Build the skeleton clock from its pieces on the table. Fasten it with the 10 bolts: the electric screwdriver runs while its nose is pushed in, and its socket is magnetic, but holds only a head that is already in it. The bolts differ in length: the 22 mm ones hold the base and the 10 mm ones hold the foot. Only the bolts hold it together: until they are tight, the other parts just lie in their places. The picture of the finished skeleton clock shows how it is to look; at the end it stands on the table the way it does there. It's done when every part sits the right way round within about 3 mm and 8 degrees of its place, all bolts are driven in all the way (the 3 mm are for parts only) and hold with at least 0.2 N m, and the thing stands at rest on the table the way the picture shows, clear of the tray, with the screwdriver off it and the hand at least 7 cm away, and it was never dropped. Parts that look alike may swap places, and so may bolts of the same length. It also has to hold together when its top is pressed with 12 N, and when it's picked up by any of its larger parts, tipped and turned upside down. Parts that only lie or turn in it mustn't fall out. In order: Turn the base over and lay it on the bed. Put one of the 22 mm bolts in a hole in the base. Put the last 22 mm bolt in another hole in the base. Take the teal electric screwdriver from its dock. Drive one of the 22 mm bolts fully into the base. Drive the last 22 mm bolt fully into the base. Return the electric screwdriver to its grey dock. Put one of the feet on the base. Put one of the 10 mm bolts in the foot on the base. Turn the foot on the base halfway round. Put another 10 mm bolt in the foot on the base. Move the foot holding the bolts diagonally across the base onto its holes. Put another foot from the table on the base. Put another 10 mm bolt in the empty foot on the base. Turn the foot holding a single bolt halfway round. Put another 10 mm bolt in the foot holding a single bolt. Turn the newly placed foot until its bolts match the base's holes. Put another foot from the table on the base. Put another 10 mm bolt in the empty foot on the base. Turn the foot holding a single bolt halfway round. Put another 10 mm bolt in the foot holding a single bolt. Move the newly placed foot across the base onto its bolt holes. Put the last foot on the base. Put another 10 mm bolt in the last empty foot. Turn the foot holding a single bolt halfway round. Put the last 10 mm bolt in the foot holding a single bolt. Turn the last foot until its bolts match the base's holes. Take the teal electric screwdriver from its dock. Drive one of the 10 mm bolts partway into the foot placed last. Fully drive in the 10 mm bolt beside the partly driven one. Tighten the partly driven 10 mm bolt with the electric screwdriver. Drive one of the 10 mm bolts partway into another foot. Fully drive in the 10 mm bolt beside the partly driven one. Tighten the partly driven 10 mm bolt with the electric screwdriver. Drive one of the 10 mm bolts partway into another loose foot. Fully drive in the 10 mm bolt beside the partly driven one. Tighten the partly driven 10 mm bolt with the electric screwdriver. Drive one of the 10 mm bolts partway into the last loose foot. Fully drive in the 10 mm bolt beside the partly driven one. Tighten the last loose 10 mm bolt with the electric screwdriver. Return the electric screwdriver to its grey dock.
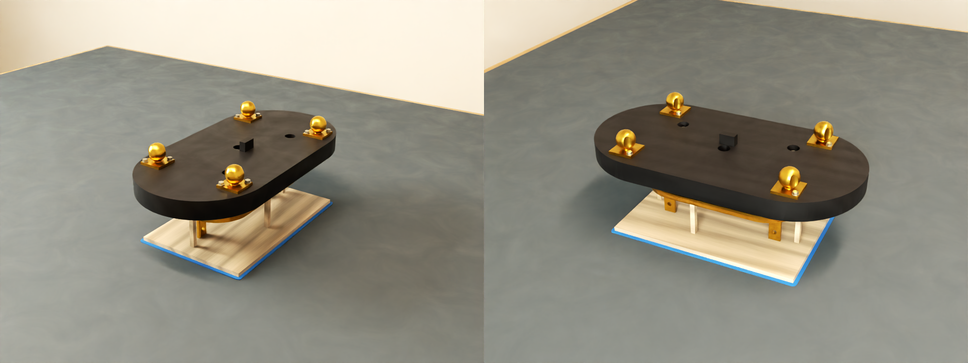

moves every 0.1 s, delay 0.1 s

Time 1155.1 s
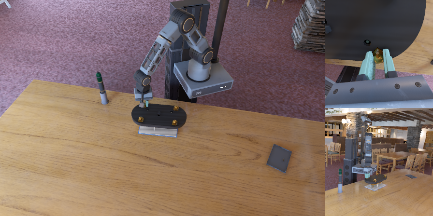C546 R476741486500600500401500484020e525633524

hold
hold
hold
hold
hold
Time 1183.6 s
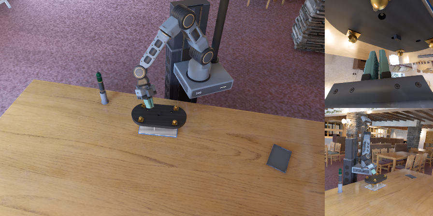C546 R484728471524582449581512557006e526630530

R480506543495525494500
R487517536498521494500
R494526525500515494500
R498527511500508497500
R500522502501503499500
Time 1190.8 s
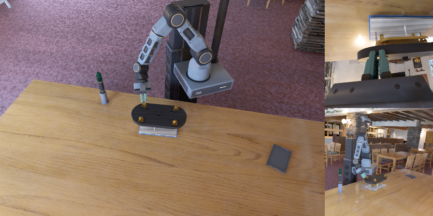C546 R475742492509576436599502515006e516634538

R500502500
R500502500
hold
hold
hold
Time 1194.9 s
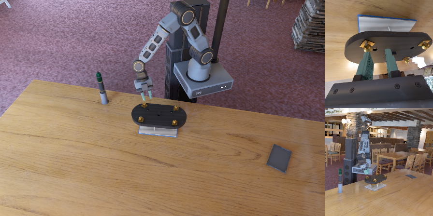C546 R481731489521593471596486524028e527629534

R489506494519504512500
R488504492514504514500
R492506495508503510500
R497506498
R499504501501500500500
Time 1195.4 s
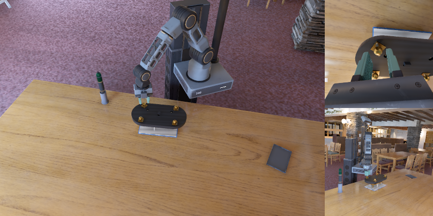C546 R476735486501600500599499515032e528631526

hold
hold
hold
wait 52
R500502500
R500504499
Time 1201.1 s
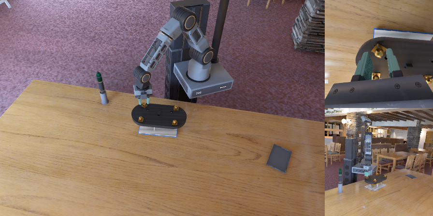C546 R476736486501600501599499515032e527631526

R500507499
R500509499
R500509500
R501507500
R500505500
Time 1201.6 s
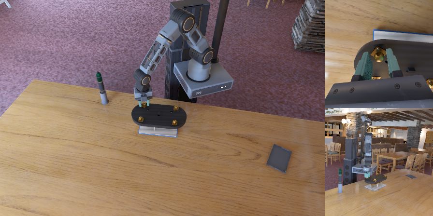C546 R476740486501600501599499515032e525633524

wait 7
R500500500500500500496
hold
hold
hold
hold
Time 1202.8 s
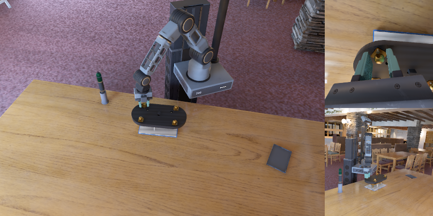C546 R476741486501600501599499515029e525633524

R501500500500500500496
hold
R500500500500500500496
hold
R500500500500500500496
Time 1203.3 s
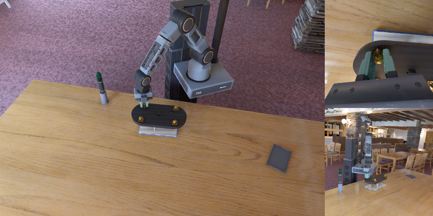C546 R476741486501600501599499515021e525633524

hold
R500500500500500500496
hold
hold
hold
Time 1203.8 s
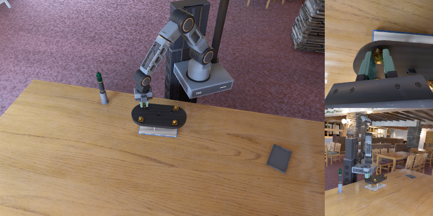C546 R476741486501600501599499515020e525633524

hold
hold
hold
hold
hold
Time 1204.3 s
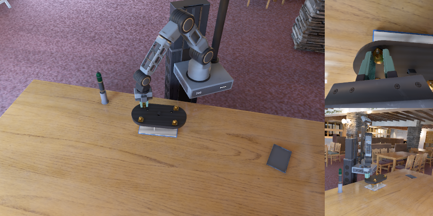C546 R476741486501600501599499515020e525633524

hold
hold
hold
hold
hold
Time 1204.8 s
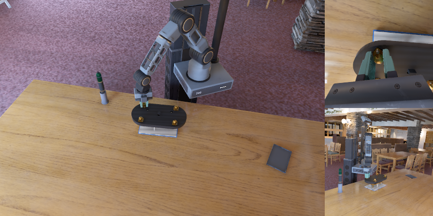C546 R476741486501600501599499515020e525633524

hold
hold
hold
hold
hold
R500497500
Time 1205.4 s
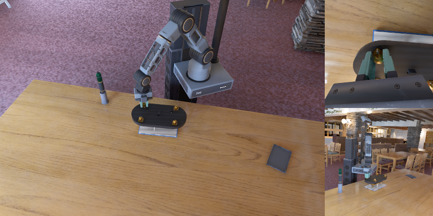C546 R476741486501600501599499515020e525633524

R500493500500498500500
R500493500500489500500
R500495500500478500500
R500497500500473500500
R501499500500473500500
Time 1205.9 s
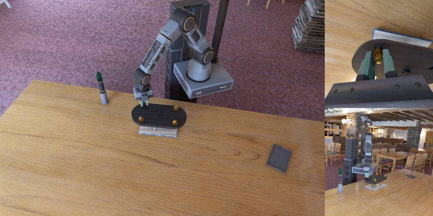C546 R476738486501600501595499533020e526632525

R501500500500479500500
R500500500500488500500
R500499500500494500500
hold
hold
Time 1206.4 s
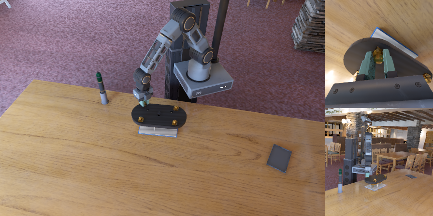C546 R476738486500600501579499561020e526632525

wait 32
R500501500
R500502500
R500503500
R500504500
R500504500
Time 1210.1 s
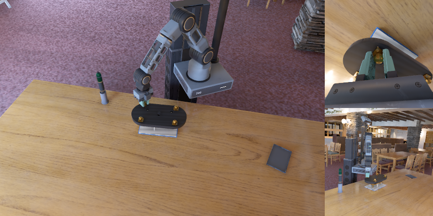C546 R476739486500600501579499561020e526632525

R500503500
hold
R500501500
hold
hold
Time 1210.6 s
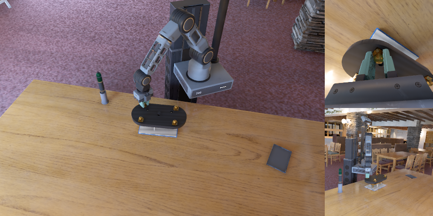C546 R476740486500600501579499561020e525633524

hold
R500500500
R500501500
R500502500
R500502500
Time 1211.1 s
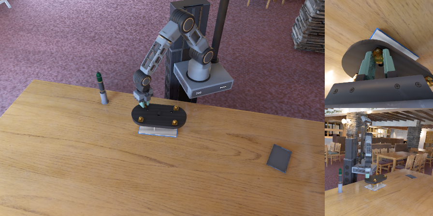C546 R476741486500600501579499561020e525633524

hold
hold
R500500500
hold
hold
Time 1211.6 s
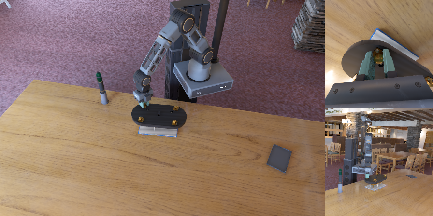C546 R476741486500600501579499561020e525633524

hold
hold
hold
hold
hold
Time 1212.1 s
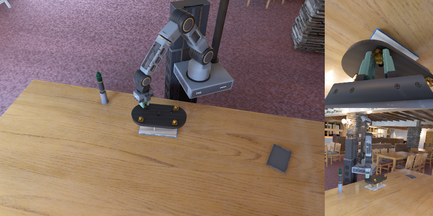C546 R476741486500600501579499561020e525633524

hold
R500500500500500500515
R500500500500500500512
hold
hold
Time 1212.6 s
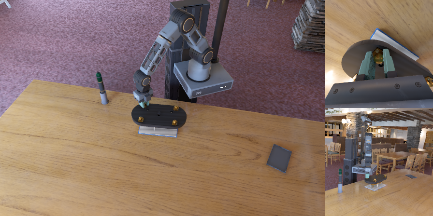C546 R476741486500600501579499561021e525633524

hold
R500495500
R501489500
R501487500
R500487500
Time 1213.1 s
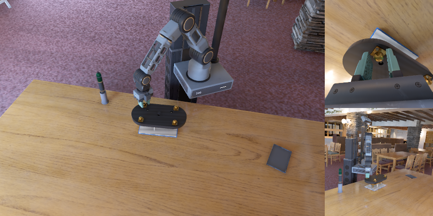C546 R476739486500600501579499561032e526632525

R500491499
hold
R500500500
hold
hold
hold
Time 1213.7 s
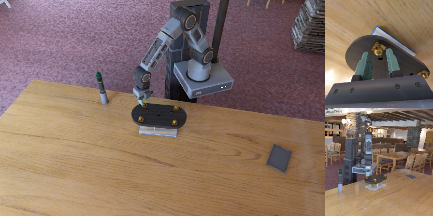C546 R476735486500600501579499561032e528631526

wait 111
R496497499500502500500
R490492499500506500503
R481486500499511501500
R472482501498516501507
R464478501497521501500
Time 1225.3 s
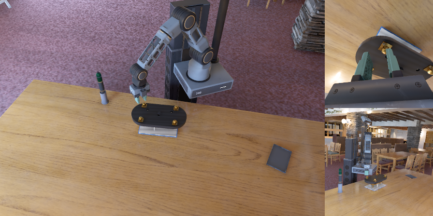C546 R470730486500600500586500551034e527631526

R459477503497524502504
R458475505497525502500
R460474507497524501504
R460473511497525501500
R461475514497525501503
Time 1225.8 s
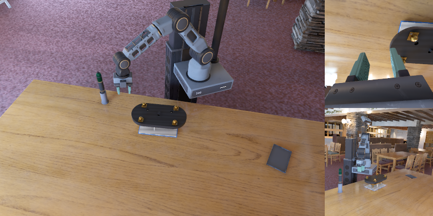C546 R448716489496600495600504507046e520634529

R460476517496526502500
R461477520496526502504
R463477522496525501500
R464476523496525501503
R465481528496527501500
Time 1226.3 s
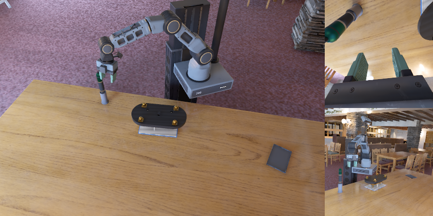C546 R426703500491599491591504458056e511640533

R466488531495528501504
R468492533495528501500
R474496531496524501500
R485505520497516501500
R493513509499507501500
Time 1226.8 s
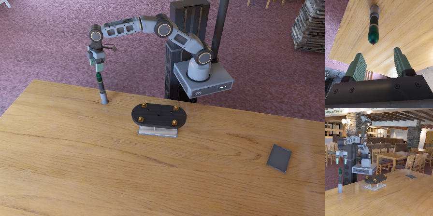C546 R410698517484598488560500420060e502647539

R498514503500502501500
R500509500
R501504500500500500500
hold
hold
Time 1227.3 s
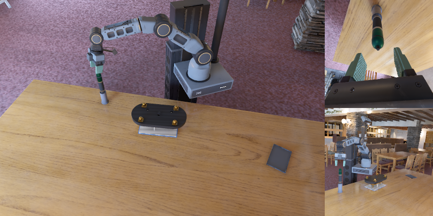C546 R409703518483598488557500418060e501648540

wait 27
R500502500
R500505500500500500503
R500512500
R500518501500500499496
R500523500
